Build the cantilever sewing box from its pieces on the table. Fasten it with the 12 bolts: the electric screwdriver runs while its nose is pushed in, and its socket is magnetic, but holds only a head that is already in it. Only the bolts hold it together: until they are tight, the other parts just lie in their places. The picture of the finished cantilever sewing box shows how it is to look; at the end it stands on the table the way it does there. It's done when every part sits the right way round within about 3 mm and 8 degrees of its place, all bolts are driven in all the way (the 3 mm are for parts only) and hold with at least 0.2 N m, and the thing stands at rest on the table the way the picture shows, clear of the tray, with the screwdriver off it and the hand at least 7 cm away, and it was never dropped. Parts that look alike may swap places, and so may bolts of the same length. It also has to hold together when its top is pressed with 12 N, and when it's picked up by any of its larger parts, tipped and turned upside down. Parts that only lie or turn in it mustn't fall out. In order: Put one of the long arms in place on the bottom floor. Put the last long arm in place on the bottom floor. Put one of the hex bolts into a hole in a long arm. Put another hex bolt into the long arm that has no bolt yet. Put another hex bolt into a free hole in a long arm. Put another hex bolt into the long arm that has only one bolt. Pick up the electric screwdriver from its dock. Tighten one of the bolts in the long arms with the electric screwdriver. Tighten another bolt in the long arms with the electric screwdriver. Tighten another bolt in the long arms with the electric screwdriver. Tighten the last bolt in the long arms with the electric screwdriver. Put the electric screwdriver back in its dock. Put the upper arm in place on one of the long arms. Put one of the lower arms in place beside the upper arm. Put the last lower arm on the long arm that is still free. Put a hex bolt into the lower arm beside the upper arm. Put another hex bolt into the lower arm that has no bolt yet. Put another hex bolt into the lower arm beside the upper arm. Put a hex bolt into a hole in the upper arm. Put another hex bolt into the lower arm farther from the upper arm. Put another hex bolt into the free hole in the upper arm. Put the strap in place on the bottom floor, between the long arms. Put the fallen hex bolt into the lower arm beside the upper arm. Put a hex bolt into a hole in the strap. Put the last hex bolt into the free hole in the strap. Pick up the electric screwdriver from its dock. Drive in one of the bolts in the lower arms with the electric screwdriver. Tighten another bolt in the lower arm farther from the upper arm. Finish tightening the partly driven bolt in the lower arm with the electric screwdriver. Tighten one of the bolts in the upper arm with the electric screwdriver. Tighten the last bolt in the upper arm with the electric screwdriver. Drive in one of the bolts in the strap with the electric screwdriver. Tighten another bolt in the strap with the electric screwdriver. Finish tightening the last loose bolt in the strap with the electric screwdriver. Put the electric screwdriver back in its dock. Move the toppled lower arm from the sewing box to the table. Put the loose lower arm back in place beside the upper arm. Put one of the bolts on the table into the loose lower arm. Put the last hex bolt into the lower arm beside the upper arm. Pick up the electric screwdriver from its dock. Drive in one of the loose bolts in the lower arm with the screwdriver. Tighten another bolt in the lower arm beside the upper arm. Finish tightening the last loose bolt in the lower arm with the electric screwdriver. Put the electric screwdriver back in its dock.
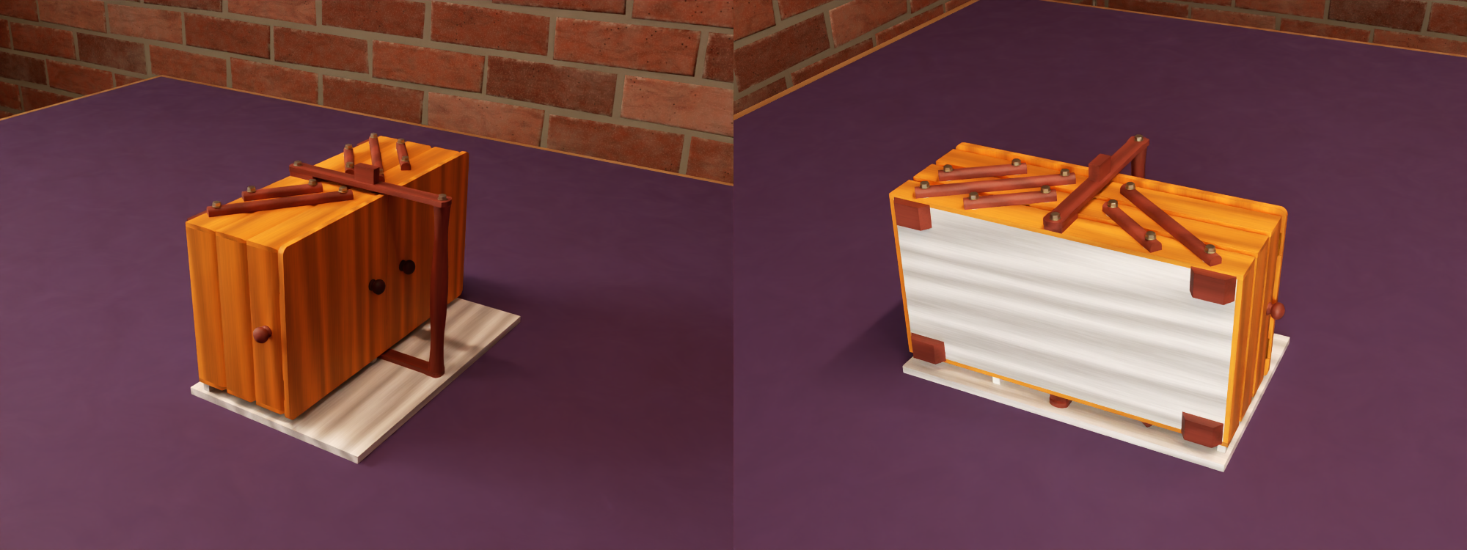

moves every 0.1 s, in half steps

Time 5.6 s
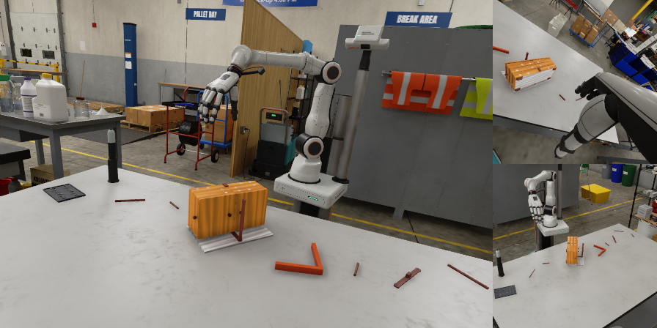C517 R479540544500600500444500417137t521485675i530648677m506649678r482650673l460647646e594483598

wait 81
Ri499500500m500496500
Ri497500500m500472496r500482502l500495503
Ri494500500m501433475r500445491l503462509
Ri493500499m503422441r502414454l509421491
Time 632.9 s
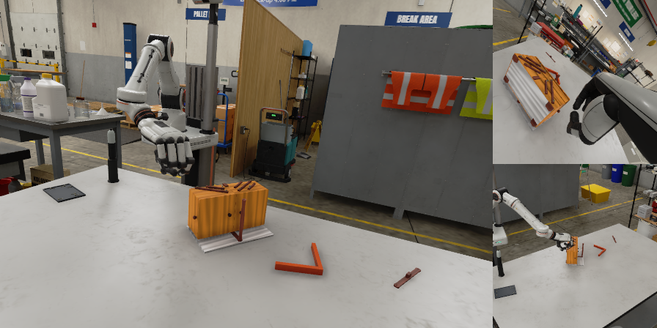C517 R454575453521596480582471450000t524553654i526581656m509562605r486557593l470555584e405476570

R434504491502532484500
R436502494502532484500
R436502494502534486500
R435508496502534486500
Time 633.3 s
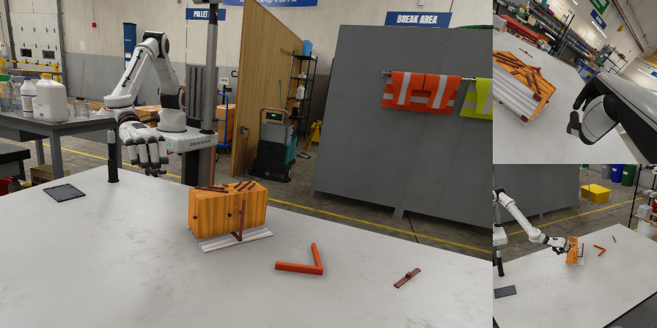C517 R440576450528593475562463431000t524553654i526581656m509562605r486557593l470555584e399473573

R436510498502534486500
R436512498501534488500
R437514502501536488500
R436518506501536488500
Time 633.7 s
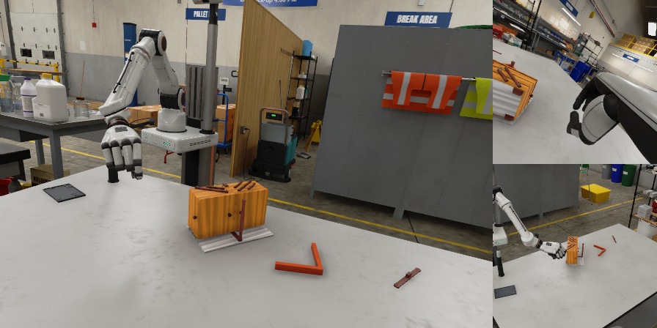C517 R424579449531590468533458415000t524553654i526581656m509562605r486557593l470555584e396471575

R438518509501534490500
R438520509502534492500
R437520513502536492500
R438522515504536491500
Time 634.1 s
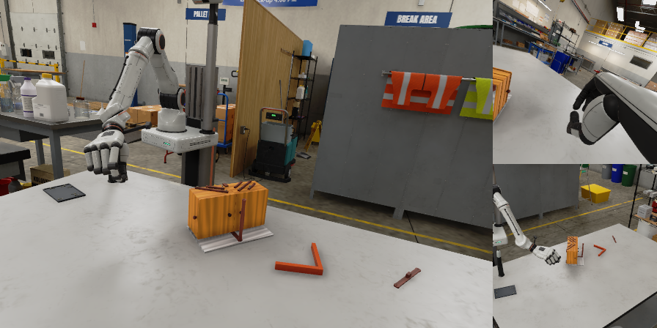C517 R410584451528588462506458409000t524553654i526581656m509562605r486557593l470555584e394470577

R440522517504536493500
R440522517503536495500
R441522520503538495500
R443522520503538495500
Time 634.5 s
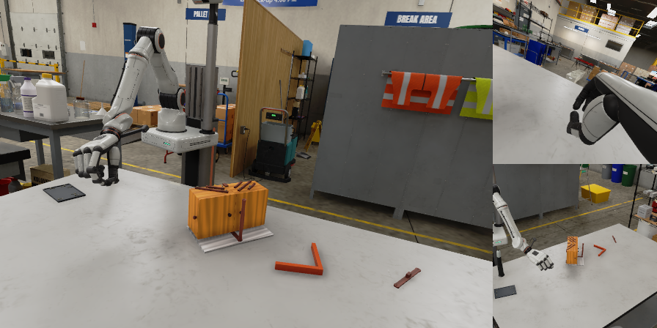C517 R396590454522588457478462410000t524553654i526581656m509562605r486557593l470555584e393469578

R445522521503536495500
R445520523503536497500
R442518524503538497500
R444516525505538497500
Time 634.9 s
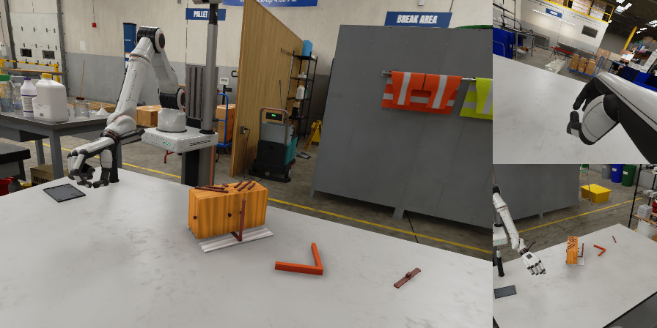C517 R383594459514588454452466419000t524553654i526581656m509562605r486557593l470555584e393468578

R444516527505538497500
R445516527505538497500
R445518527503538497500
R447518530503538497500
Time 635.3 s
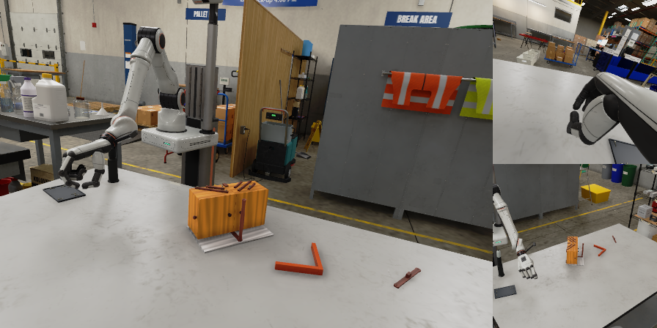C517 R370599465506589454430471435000t524553654i526581656m509562605r486557593l470555584e393469578

R448516534504536499500
R450514535504538499500
R449514536505538497500
R451514539505538497500
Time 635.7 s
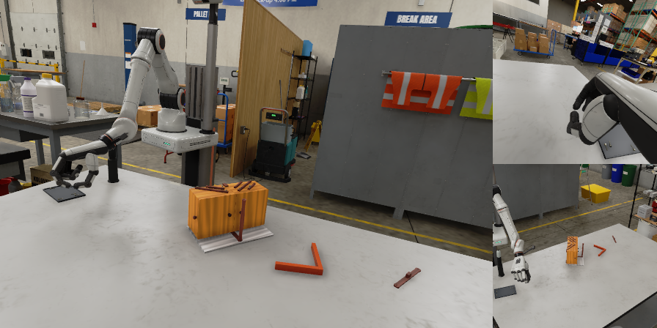C517 R358603473496590457413476457000t524553654i526581656m509562605r486557593l470555584e394469577

R454512544505536497500
R456512544505536497500
R457512545505538495500
R461512546505538495500
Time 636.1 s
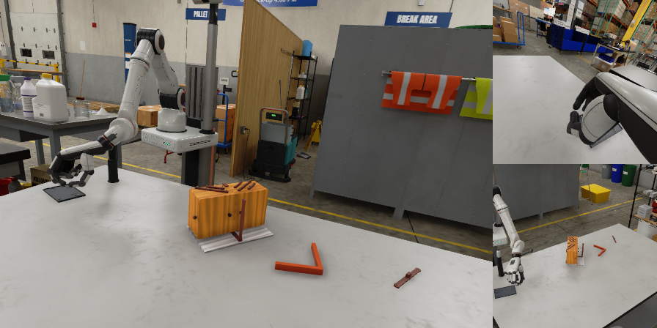C517 R349606482490591461404480479000t524553654i526581656m509562605r486557593l470555584e393470576

R465512547505538495500
R469512548505538495500
R472512546504536493500
R471512548504536493500
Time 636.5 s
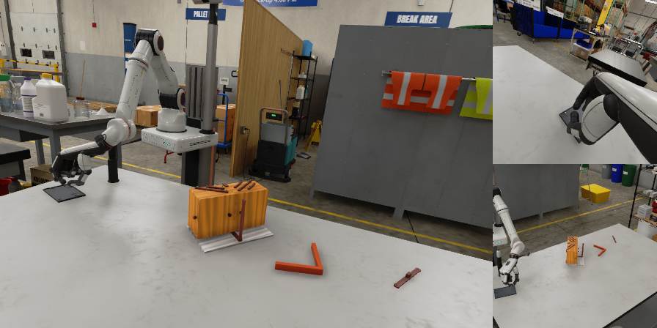C517 R341609493485593467401486506000t524553654i526581656m509562605r486557593l470555584e392471575

R473510549504536493500
R479510548504536493500
R483510549504536493500
R484512547504538493500
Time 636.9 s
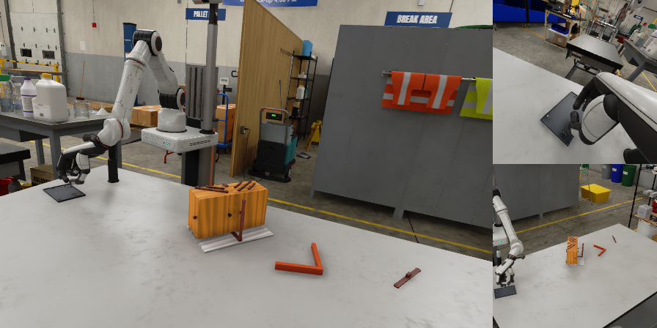C517 R336613506483595474407493536000t524553654i526581656m509562605r486557593l470555584e391472575

R486512546503538490500
R488512545503536490500
R491512543502536492500
R491512541502536492500
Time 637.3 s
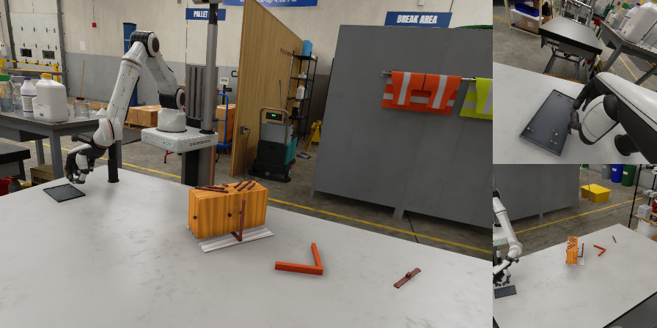C517 R334616516483596480421499561000t524553654i526581656m509562605r486557593l470555584e388474574

R493512535502532492500
R494514530500526494500
R496508515501516496500
R497502505
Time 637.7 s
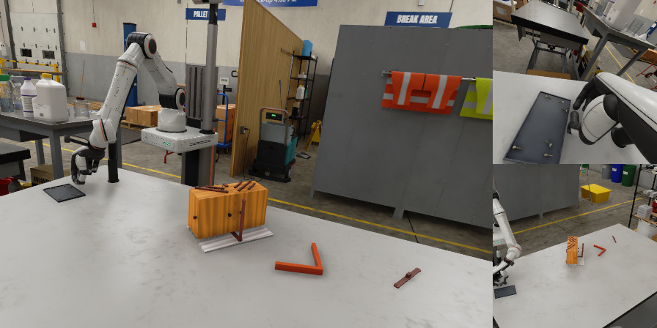C517 R334619521484597483431502573000t524553654i526581656m509562605r486557593l470555584e385476573

R498498501500500500500
hold
hold
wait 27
R498496499t500502500i500498500
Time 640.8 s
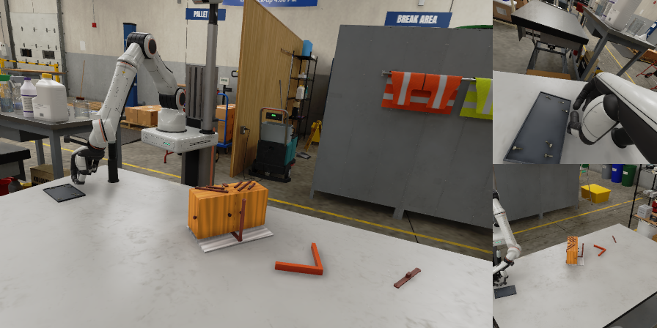C517 R333619521484597483431501573000t524553654i526581656m509562605r486557593l470555584e385476573

R487492493499496504500t500505501i500496501
R473488483496492509500
R465484476493488513500t500504500i500495500
R460480471492482514500t500501499i500498499
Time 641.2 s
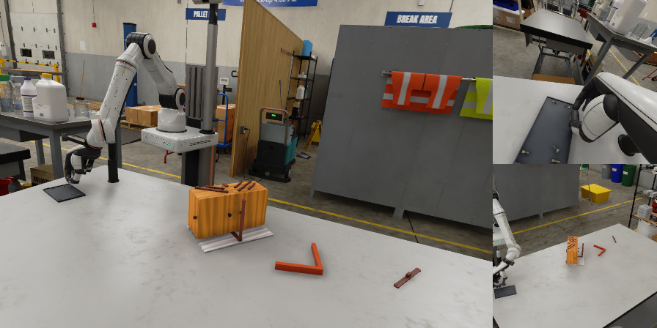C517 R328617517479596479427499569000t524558655i526577657m509561605r486557593l470555584e384476573

R454476461491478518500t501502498i501497498m500500497r500500497l500501498
R449474456491476520500m500500496r500500496l500500496
R446470453488474522500t500502499m500500495r500500496l500500496
R445468449486472521500m500500496r499501496l500500497
